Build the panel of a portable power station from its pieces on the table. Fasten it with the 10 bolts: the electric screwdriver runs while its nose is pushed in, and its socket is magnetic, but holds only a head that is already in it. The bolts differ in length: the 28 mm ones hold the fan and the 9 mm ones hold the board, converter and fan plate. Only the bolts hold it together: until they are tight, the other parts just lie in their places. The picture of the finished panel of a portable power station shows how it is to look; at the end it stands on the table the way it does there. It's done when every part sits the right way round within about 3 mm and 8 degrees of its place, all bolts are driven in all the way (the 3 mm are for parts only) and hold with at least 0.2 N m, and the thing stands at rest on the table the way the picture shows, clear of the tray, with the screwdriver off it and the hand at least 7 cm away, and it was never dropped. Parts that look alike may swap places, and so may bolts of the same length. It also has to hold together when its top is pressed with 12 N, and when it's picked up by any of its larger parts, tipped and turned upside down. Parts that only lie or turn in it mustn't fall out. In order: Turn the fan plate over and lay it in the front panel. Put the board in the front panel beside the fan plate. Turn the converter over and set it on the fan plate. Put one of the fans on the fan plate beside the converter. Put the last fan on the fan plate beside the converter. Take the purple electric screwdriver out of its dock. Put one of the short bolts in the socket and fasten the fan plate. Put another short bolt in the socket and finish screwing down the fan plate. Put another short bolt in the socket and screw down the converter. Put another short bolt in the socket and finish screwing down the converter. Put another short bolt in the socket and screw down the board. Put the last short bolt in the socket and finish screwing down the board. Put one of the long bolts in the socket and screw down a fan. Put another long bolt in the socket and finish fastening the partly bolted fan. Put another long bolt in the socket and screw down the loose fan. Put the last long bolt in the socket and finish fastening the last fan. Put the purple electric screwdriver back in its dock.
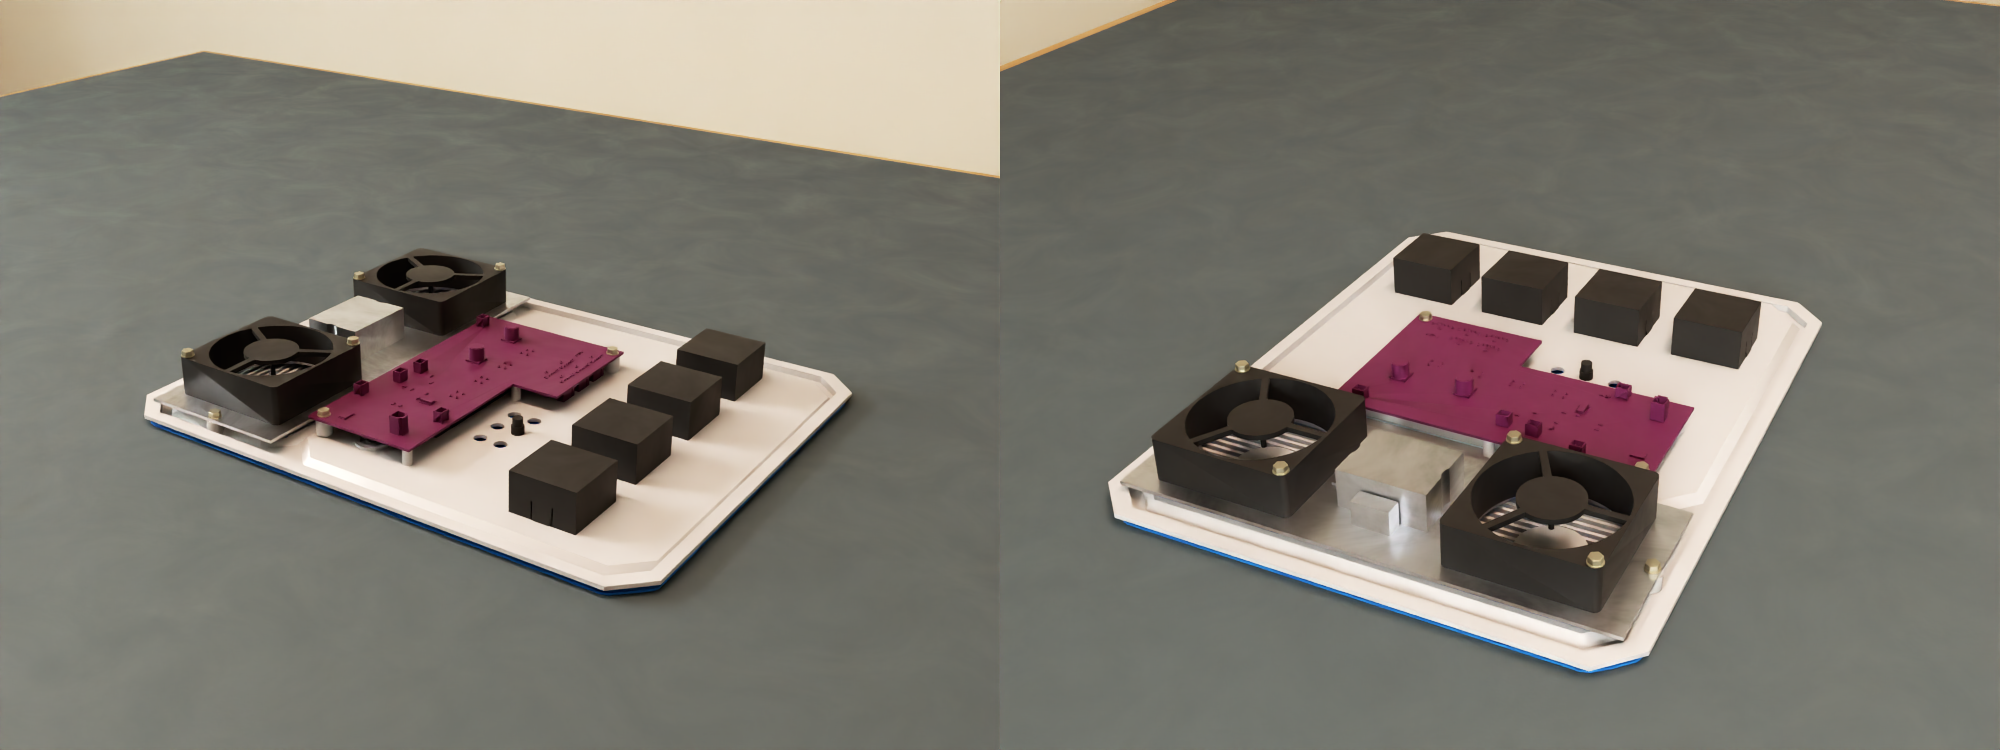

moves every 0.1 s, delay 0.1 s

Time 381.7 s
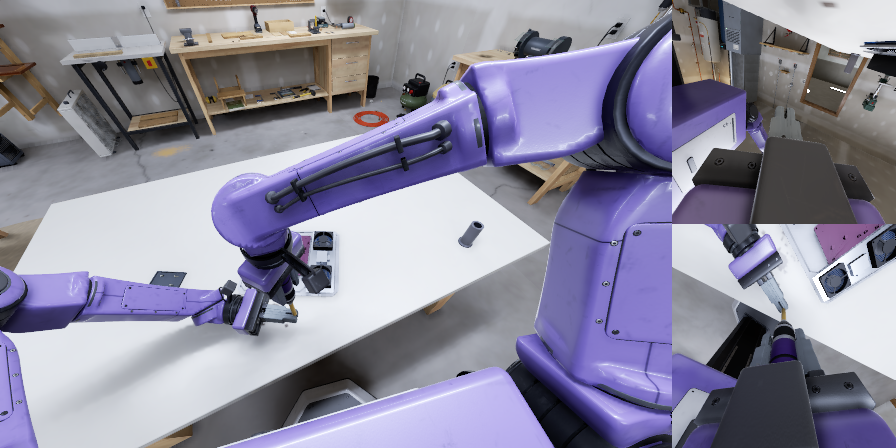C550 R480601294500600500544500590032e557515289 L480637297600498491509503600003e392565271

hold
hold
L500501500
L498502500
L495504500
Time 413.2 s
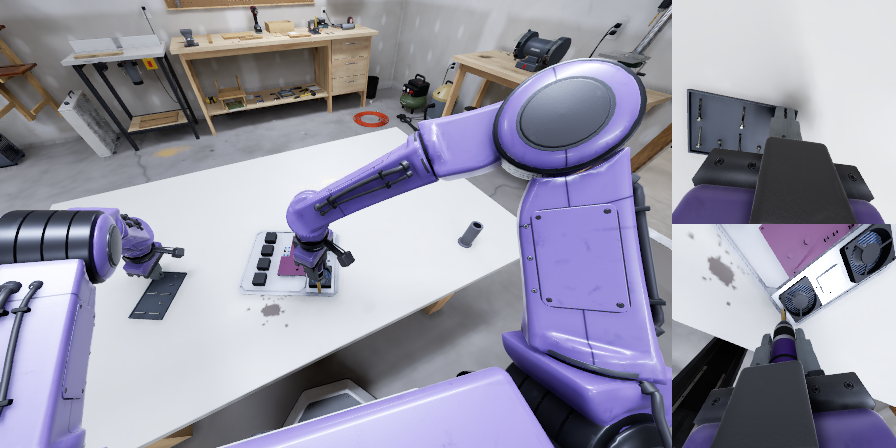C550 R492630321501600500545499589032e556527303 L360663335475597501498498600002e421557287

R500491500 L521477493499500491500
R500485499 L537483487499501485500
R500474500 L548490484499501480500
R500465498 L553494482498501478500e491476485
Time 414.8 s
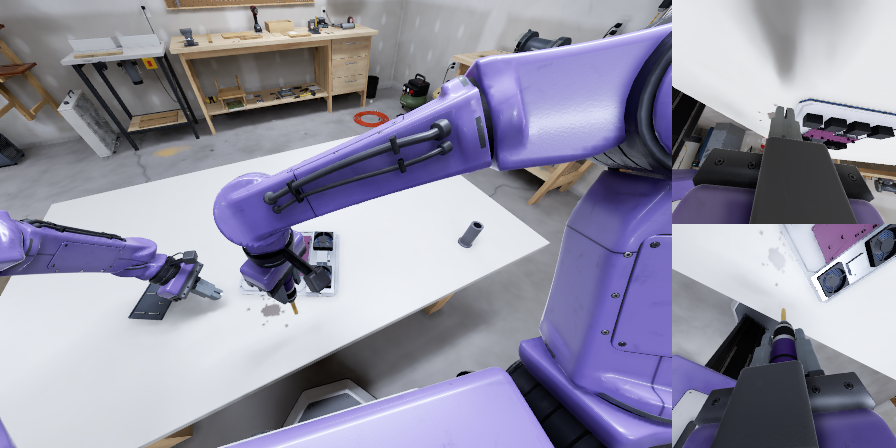C550 R481601295501600500545499589032e555512285 L424651314561579496502504600002e405537269

L552494480498501477500e482516496
L552493481498501477500
L552493481499501477500
L552492481499500476500
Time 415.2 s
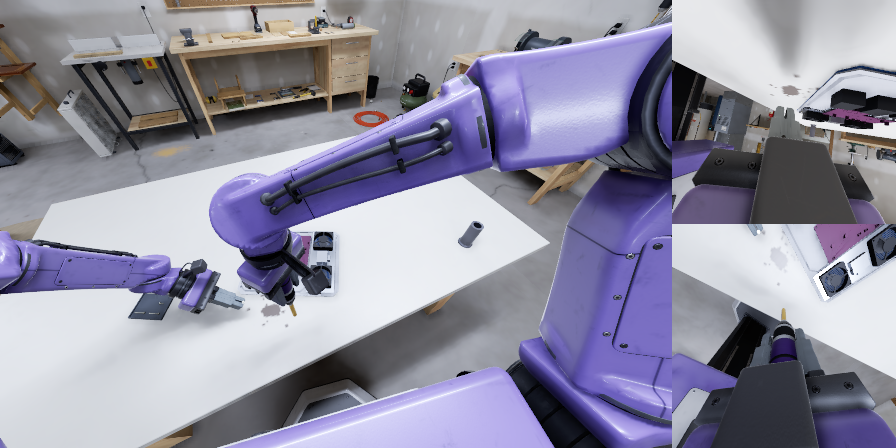C550 R481601294500600500545500589032e555512284 L443649307580560494505505600002e398542267

L551493481499500476500
L550493481498500477500
L548493483498500477500
L545493486498500478500
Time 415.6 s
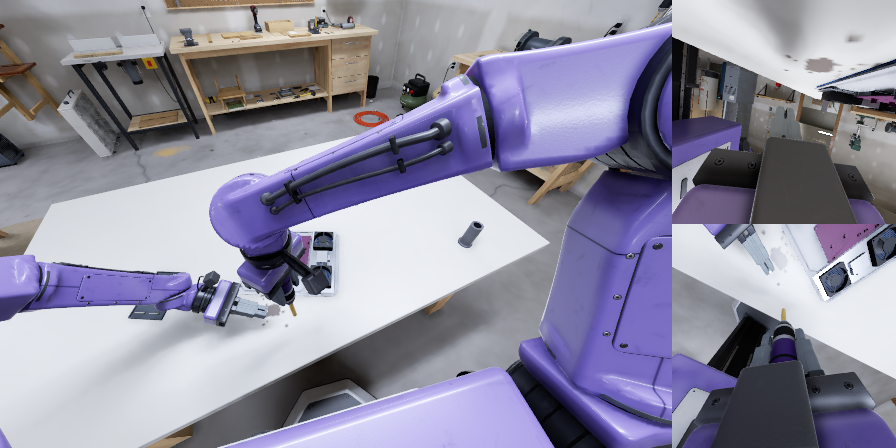C550 R480601294500600500545500589032e555512284 L461646301593535492507504600002e392552267

L540494489499500479500
L535494492499500481500
L528495495499500483500
L521496497499500486500
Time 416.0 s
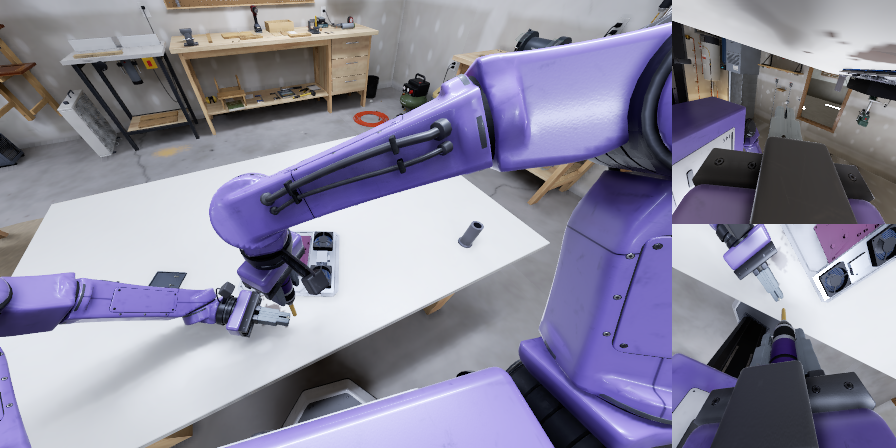C550 R480601294500600500545500589032e555512284 L476644296599510491508504600002e391565270

L512498498
hold
hold
hold
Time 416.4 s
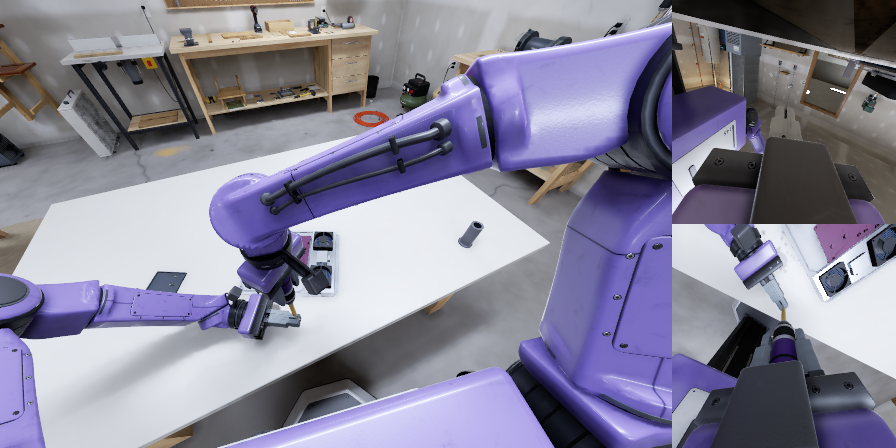C550 R480601294500600500545500589032e555512284 L482643296600498491509504600002e391572271

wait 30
L499497500500500500509e502496502
Re501501502 L495492501
L493488502500500500509
L495489501500500500509
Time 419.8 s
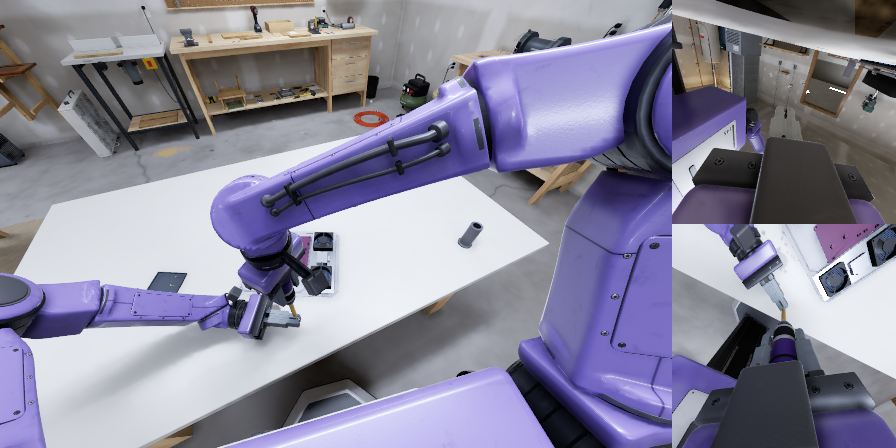C550 R480602294500600500545500589032e555512285 L481643296600498491509504600002e391572271

L498489500500500500509
L500490499500501500509
L500490500500501500509
L500491500500500499509
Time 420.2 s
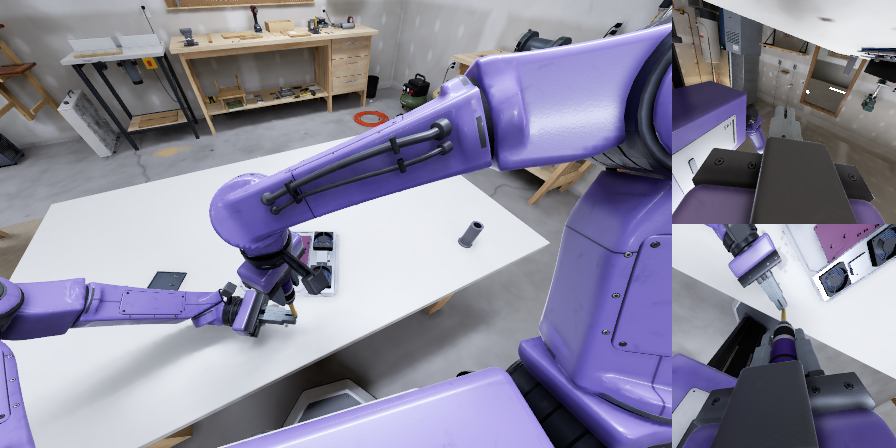C550 R480601294500600500545500589032e556512285 L480638296600498491509504600003e390568269

L500492500501500499509
R501502499500500500500
L500497500
R501503500 L501501500
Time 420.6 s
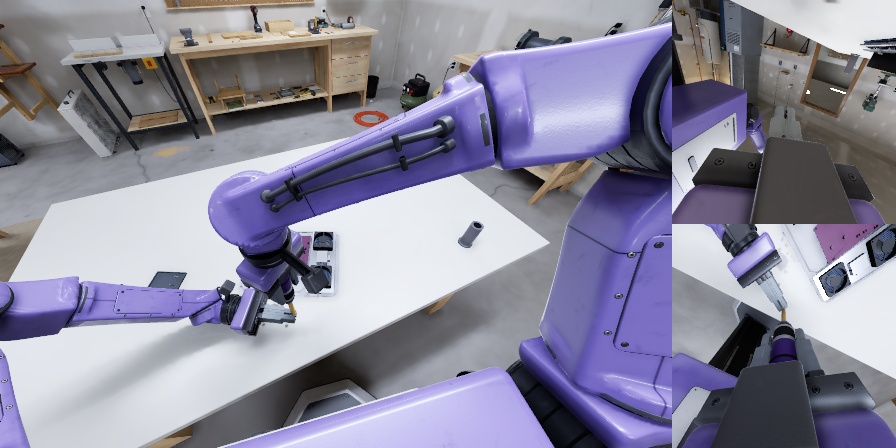C550 R480600294500600500545500589032e556512285 L480636296600499491509503600003e389566269

L502504500
L504507499
L504506499
L503505499
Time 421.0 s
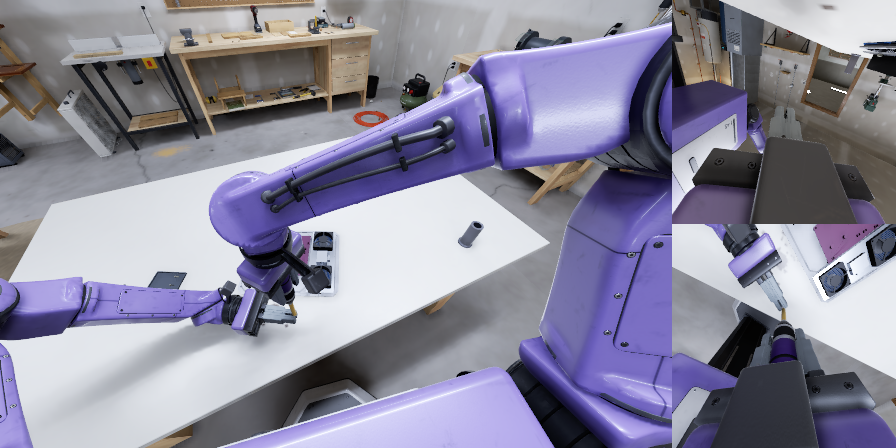C550 R480600294500600500545500589032e556512285 L480637296600498491509503600003e390568269

R500499499 L501502500
hold
L500500500
hold
hold
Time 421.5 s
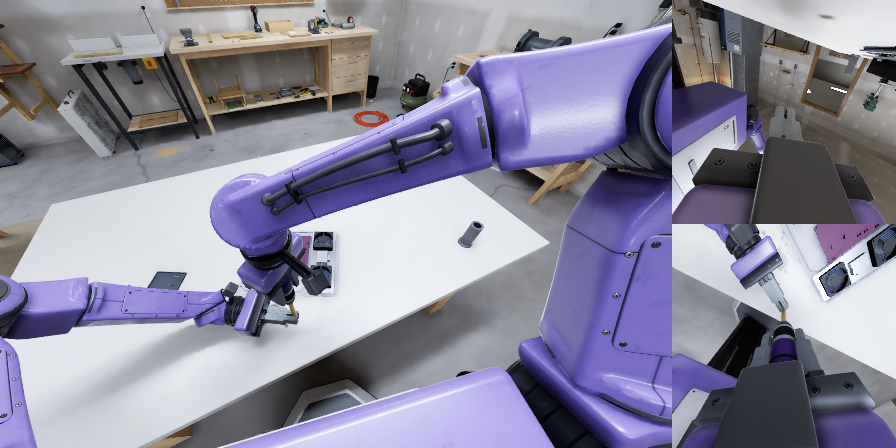C550 R480601294500600500545500589032e556512285 L481639296600498491509503600003e390569270

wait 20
L499500500
L497500500
L496498500
L497495500
L499492500
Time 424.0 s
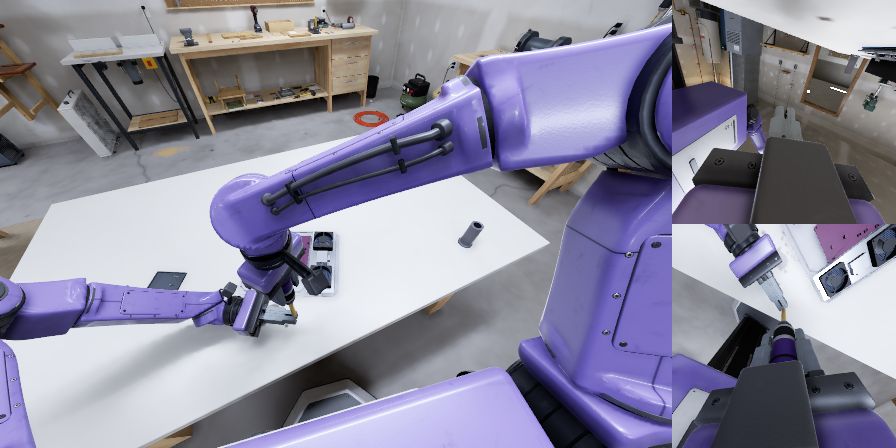C550 R480601294500600500545500589032e556512285 L480638296600498491509503600003e390568269

L500492500
L501492500
hold
L501497500
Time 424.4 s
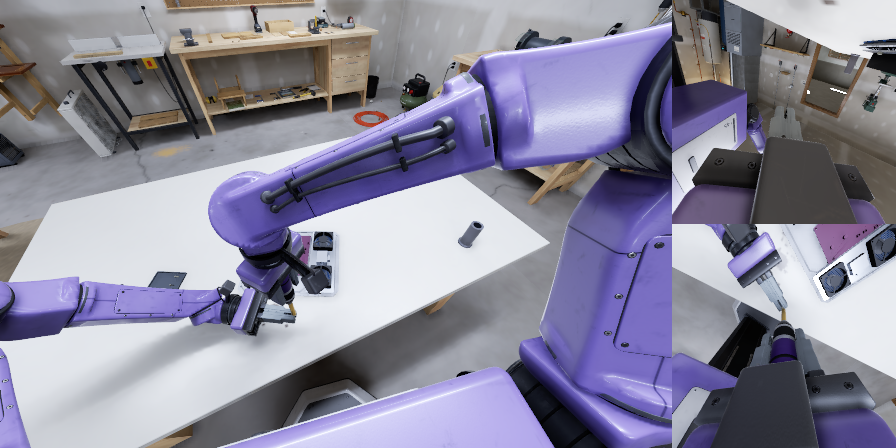C550 R480600294500600500545500589032e556512285 L480636296600499491509503600003e389566269

L500501500
L501504500
L503506499
L505506499
